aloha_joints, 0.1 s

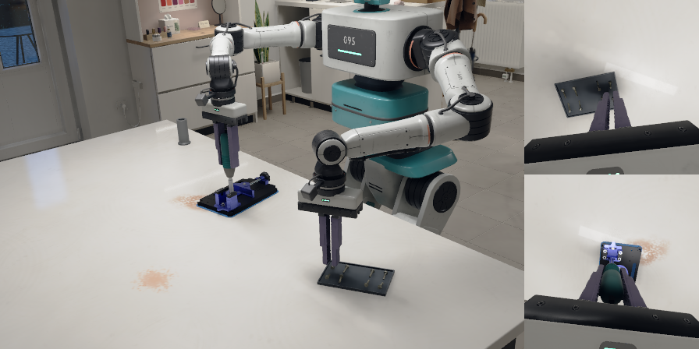R joints 93 19 -95 79 -87 86 45, 515 -69 140, 0 1 -100, 26 -97 0, 35. L joints 66 54 -74 82 -103 85 59, 506 368 40, 0 0 -100, 54 -84 0, 9. Torso joints 342. Base. Camera 1173 1240 703, -46 -80 -38, -85 52 -6
[1.149, 0.950, -1.287, 1.434, -1.802, 1.477, 1.026, 0.07, 1.616, 0.325, -1.663, 1.382, -1.513, 1.500, 0.791, 0.28, 0.342, 0.000, 0.000, 0.000]

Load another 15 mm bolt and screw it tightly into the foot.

[1.150, 0.948, -1.287, 1.432, -1.802, 1.478, 1.025, 0.07, 1.609, 0.326, -1.668, 1.383, -1.519, 1.494, 0.791, 0.20, 0.342, 0.000, 0.000, 0.000]
